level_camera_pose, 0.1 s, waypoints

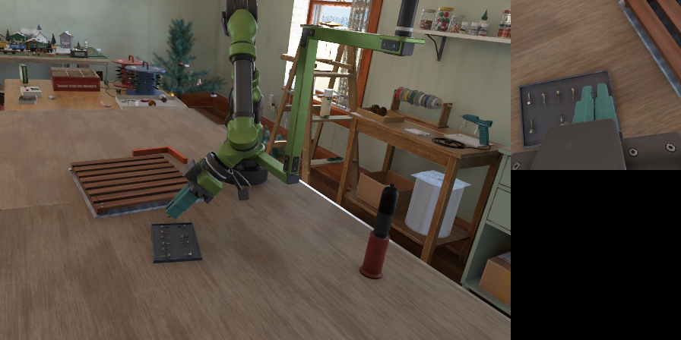R -135 421 813, -63 77 -9, -24 -8 97, 6. Camera 476, 4 36 93, 99 -11 0
R466605453437577491476492597006

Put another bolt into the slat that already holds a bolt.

R450600455467594509474483595000
